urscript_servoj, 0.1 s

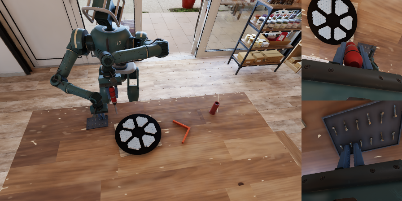R joints 60 21 -79 93 -118 91 56, 432 -49 15, 0 0 -100, 22 -98 0, 10. L joints 118 24 -100 91 -79 89 -102, 506 87 328, 25 6 -97, 24 -97 0, 30. Torso joints 362. Base. Camera 1100 282 983, -66 1 -75, -2 100 4
servoj([1.0399, 0.3679, -1.3792, 1.6185, -2.0639, 1.5796, 0.9809]) # right
rq_move(231) # right
servoj([2.0629, 0.4170, -1.7495, 1.5797, -1.3815, 1.5479, -1.7752]) # left
rq_move(186) # left
set_torso([0.362])
set_base([0.000, 0.000, 0.0000])

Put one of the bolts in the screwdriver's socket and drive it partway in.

servoj([1.0413, 0.3722, -1.3777, 1.6279, -2.0617, 1.5842, 0.9847]) # right
rq_move(238) # right
servoj([2.0643, 0.4168, -1.7485, 1.5798, -1.3807, 1.5492, -1.7749]) # left
rq_move(255) # left
